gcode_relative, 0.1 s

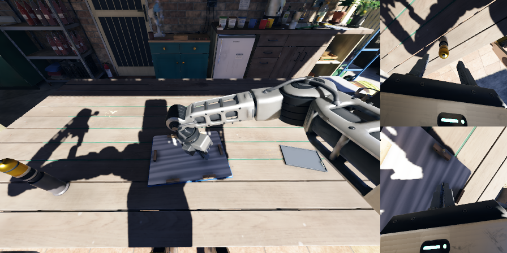R 371 -51 47, -5 -44 -89, -57 -72 39, 6. L 257 461 241, 0 0 -100, -69 -72 0, 68. Base. Head 1 47. Camera 120 1 480, 68 1 -73, 2 -100 0

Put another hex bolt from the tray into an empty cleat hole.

T1 G91 G1 X-6.0 Y-1.7 Z1.7 A3.1 B5.6 C3.6 S0.0
